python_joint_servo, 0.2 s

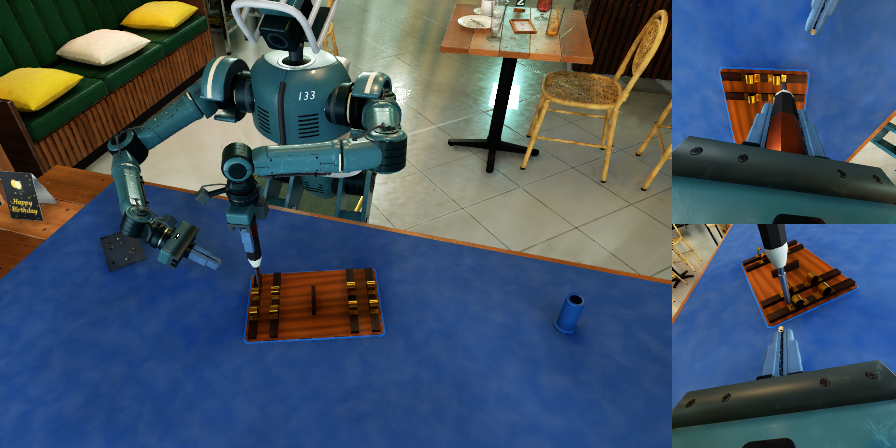R joints 63 43 -75 86 -51 56 -75, 488 -58 824, -8 87 -48, 100 9 0, 2. L joints 102 21 -93 85 -79 92 -16, 490 59 928, 0 0 -100, -98 -17 0, 30. Torso joints 283. Base. Camera 1201 518 1663, -72 -26 -64, -32 95 -3
right.servo_j([1.107, 0.742, -1.305, 1.501, -0.887, 0.978, -1.312])
right.gripper.move(0.002)
left.servo_j([1.782, 0.364, -1.619, 1.479, -1.381, 1.613, -0.279])
left.gripper.move(0.030)
torso.move(0.283)
base.move(0.000, 0.000, 0.000)

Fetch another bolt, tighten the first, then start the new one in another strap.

right.servo_j([1.107, 0.743, -1.305, 1.502, -0.887, 0.977, -1.312])
right.gripper.move(0.000)
left.servo_j([1.789, 0.363, -1.614, 1.476, -1.376, 1.620, -0.280])
left.gripper.move(0.000)
